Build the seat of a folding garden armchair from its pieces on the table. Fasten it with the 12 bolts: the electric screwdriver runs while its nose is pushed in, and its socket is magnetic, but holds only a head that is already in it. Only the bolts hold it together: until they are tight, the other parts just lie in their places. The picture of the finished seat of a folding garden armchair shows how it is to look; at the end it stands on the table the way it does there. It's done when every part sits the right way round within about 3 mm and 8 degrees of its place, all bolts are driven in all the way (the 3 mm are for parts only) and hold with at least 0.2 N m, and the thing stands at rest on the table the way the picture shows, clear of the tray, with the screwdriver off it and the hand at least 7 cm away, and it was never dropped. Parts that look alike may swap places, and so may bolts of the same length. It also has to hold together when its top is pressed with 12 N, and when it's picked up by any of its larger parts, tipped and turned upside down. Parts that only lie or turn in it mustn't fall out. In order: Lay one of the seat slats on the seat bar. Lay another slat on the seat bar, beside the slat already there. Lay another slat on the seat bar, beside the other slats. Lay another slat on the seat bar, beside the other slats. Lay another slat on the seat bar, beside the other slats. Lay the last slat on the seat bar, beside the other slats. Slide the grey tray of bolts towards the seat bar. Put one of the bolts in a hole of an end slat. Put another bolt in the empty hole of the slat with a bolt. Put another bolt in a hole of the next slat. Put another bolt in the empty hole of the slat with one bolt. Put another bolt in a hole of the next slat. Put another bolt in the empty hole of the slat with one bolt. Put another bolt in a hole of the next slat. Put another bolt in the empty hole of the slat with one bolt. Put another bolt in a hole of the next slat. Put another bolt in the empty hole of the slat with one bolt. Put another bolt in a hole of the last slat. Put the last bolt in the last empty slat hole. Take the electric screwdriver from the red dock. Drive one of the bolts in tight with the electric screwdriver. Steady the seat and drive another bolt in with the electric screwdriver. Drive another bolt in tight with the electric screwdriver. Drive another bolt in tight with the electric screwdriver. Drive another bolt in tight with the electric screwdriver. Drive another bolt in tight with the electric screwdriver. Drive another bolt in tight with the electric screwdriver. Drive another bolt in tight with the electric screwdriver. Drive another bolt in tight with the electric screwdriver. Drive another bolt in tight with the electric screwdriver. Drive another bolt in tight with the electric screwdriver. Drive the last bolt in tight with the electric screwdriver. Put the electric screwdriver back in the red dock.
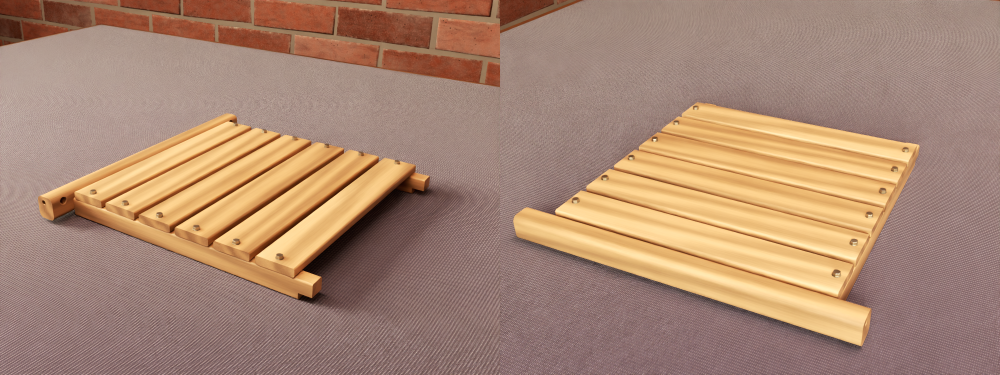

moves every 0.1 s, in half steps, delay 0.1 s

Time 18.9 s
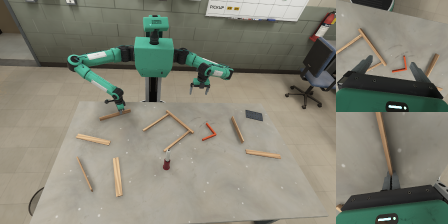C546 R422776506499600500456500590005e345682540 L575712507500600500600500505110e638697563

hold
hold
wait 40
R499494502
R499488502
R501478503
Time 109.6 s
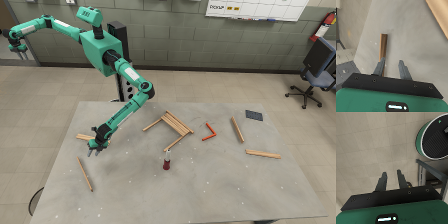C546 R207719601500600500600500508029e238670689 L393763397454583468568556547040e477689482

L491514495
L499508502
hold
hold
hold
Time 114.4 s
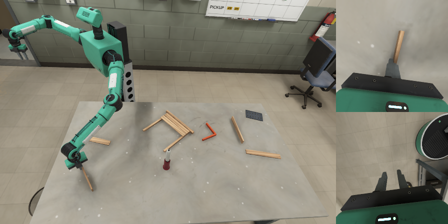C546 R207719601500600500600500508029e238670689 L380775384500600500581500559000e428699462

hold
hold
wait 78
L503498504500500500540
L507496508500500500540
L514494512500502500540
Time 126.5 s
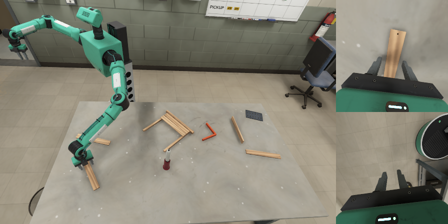C546 R207719601500600500600500508029e238670689 L387778388500600500583500556060e438699463

L501506503
hold
hold
L502496501500500500473
hold
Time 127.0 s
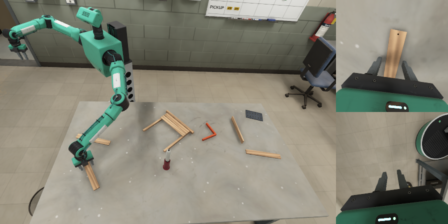C546 R207719601500600500600500508029e238670689 L388779388500600500583500556037e438699463

L501498503
hold
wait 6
L501496503500500500490
L499492502
L500484500
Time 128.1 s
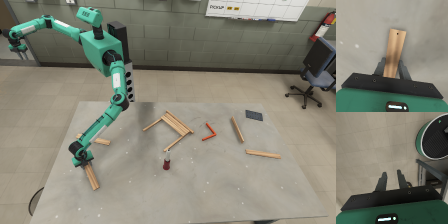C546 R207719601500600500600500508029e238670689 L387778388500600500583500556037e438699463

L500472500
L502458501
L500442500
L500426500e504470497
Re498500495 L499414502
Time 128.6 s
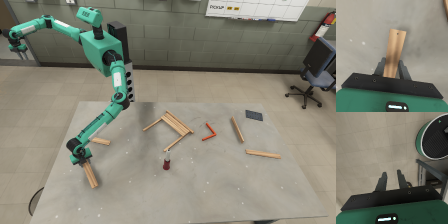C546 R208719601500600501600500508029e238671689 L387764388500600500583500556037e440694463

L498404504
L500396504
L503398504
L502396501
L501396503
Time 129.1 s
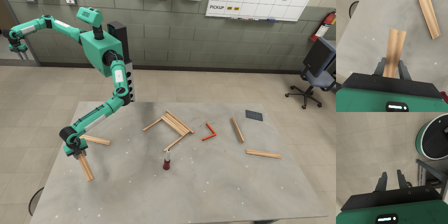C546 R207719601500600500600500508029e238670689 L387737388500600500583500556037e442685464

L501396503
L503396504
L502394501
L500396500e472458497
L499406502
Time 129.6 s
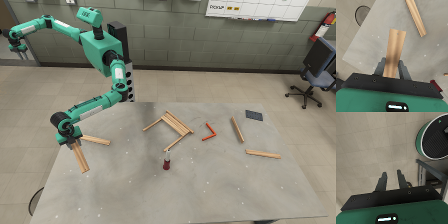C546 R207719601500600500600500508029e238670689 L387712388500600500583500556037e439676464

L501422503
L503446504
L501466503
L502484501
hold
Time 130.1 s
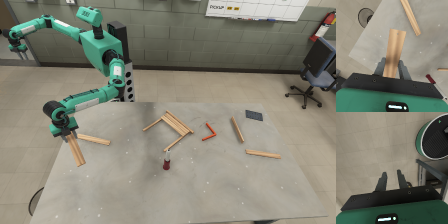C546 R207719601500600500600500508029e238670689 L387699388500600500583500556037e436671463

hold
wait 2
B498501500
B494505500
B487511500
B480518500
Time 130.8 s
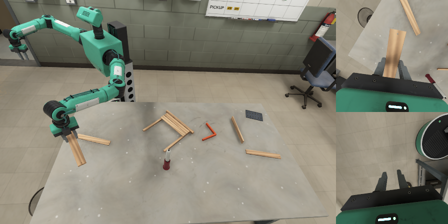C546 R210720601501600500600499508029e242670689 L390699388501600500583499556037e439671464

B474523500
B468528500
B463532500
B458537499
B454540499
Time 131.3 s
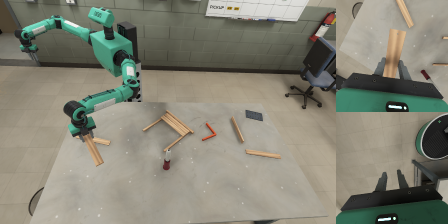C546 R235719603501600500600499508029e266670690 L414699389500600500583500556037e463671465

B451542500
B449544500
L501498503 B447546500
B447546500
B448545500
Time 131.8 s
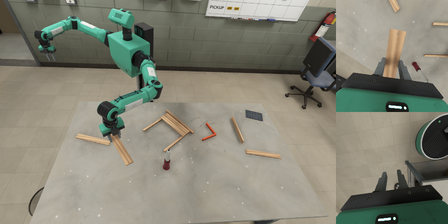C546 R272719604500600500600500508029e302670692 L451699391500600500583500556037e500671466

B449544500
B451542500
B455539500
B459535500
B464531500
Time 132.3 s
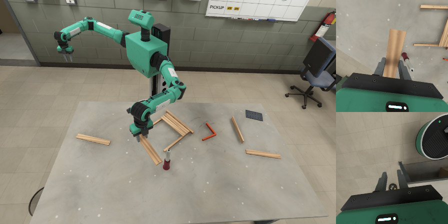C546 R306719606500600500600500508029e336670694 L485699392500600500583500556037e533671468

B469527500
B476522500
B482515500
B489509500
B495504500
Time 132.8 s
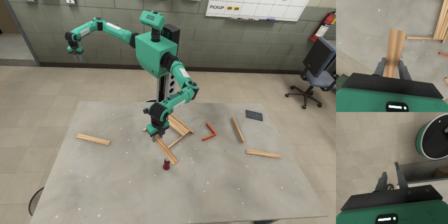C546 R321719607500600501600500508029e352670694 L501699393500600500583500556037e549671469

B499501505
B500500514
B501500525
B500500536
B500500546
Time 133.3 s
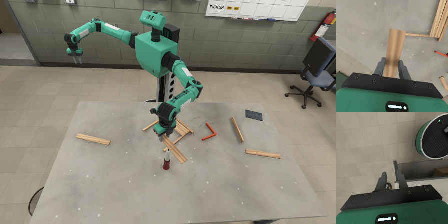C546 R323719591500600500599500517029e347670684 L521699394500600500578500563037e560671473

B500500554
B500500561
B500500568
B500500573
B500500577
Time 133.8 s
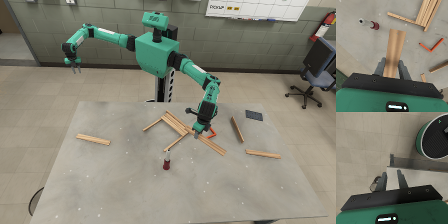C546 R337719549500600501591499541029e337670646 L577699407500600500560500580037e594671491

B500500580
B500500581
B500500579
B500500576
B500500573
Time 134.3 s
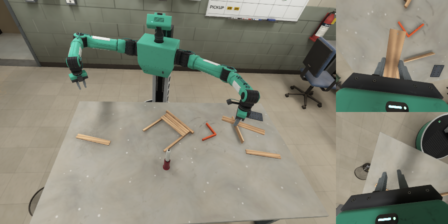C546 R365719505500600501576499566029e337670598 L636699439500600500534500594037e628671525

B500500569
B500500562
B500500554
B500500545
B500500536
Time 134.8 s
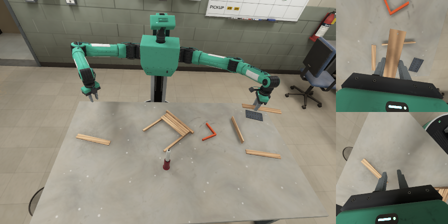C546 R391719481500600501561500579029e347670563 L669699469500600500515500599037e647671556

B500500525
B500500515
hold
hold
hold
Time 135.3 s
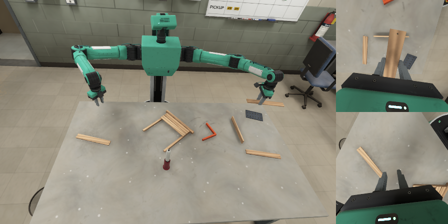C546 R398719476500600501557500582029e350670555 L677699478500600500510500599037e650671563

hold
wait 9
L499496502
L498490504
L496480503
L497470501
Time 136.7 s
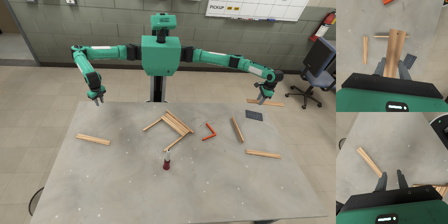C546 R398719476500600501557500582029e350670556 L677697478500600500510500599037e649670563

L497460501
L496454500500504500500
L487462495500510500500
L471478487500522500500
L453498478501536498500
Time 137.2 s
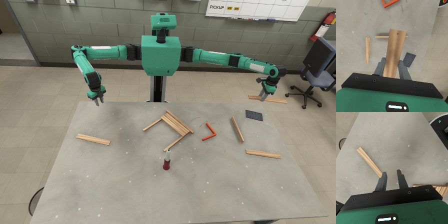C546 R398719476500600501557500582029e350670556 L675689476500600500516500599037e646666559

L438520468501550498500
L425536462500560500500
L419544461499564502500e489514478
L415544459499566502500
L414542458500566500500
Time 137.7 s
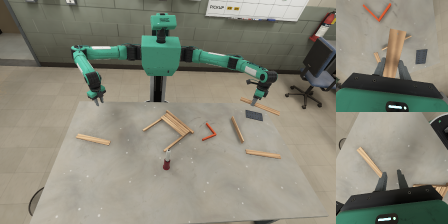C546 R398719476500600501557500582029e350670556 L657697467500600501563499578037e644670554

L410542456500566500500
L410542461499566502500
L409542467499566502500e477514466
L411542473500566500500
L410544479500568500500
